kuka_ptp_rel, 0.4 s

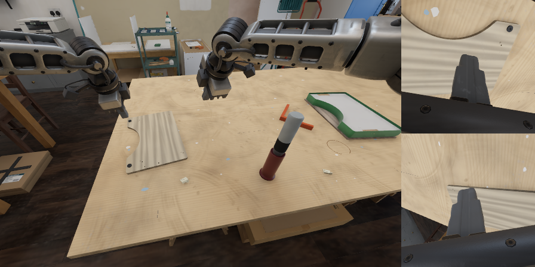R joints 104 14 -100 79 -96 62 136, 580 20 182, 47 24 -85, -79 -32 -52, 0. L joints 118 49 -125 94 -88 66 155, 536 292 129, 30 8 -95, 88 35 31, 0. Torso joints 308. Base. Head 4 42. Camera 123 6 428, 74 5 -67, 7 -100 0

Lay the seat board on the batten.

R: PTP_REL {A1 -7.64, A2 -12.88, A3 -1.76, A4 -16.53, A5 -2.63, A6 -4.52, A7 -2.14}
L: PTP_REL {A1 -7.71, A2 -1.29, A3 -1.03, A4 -2.40, A5 -4.86, A6 -6.50, A7 2.02}
